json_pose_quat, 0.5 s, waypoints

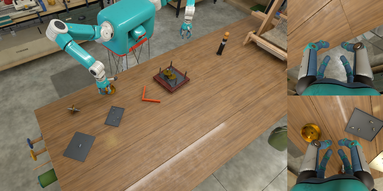R 273 -495 884, 6 9 -99, 7 -99 -8, 25, tips 0 -19 123, 19 0 123, 0 19 123, -19 0 123. L 349 325 925, 1 1 -100, -1 -100 -1, 44, tips 0 28 123, 29 0 123, 0 -29 123, -29 0 123. Base. Camera 974 -928 1845, -40 47 -79, 75 66 0
{"right": {"position": [0.273, -0.495, 0.884], "rotation": [0.042, -0.998, -0.032, -0.032], "gripper": 0.025, "thumb": [0.000, -0.019, 0.123], "index": [0.019, 0.000, 0.123], "middle": [0.000, 0.019, 0.123], "ring": [-0.019, 0.000, 0.123]}, "left": {"position": [0.349, 0.325, 0.925], "rotation": [0.004, -1.000, 0.005, -0.005], "gripper": 0.044, "thumb": [0.000, 0.028, 0.123], "index": [0.029, 0.000, 0.123], "middle": [0.000, -0.029, 0.123], "ring": [-0.029, 0.000, 0.123]}, "base": [0.000, 0.000, 0.000]}

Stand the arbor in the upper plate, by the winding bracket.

{"right": {"position": [0.234, -0.561, 0.884], "rotation": [0.104, -0.928, 0.358, -0.031], "gripper": 0.026, "thumb": [0.000, -0.020, 0.123], "index": [0.020, 0.000, 0.123], "ring": [-0.020, 0.000, 0.123]}, "left": {"gripper": 0.043}}
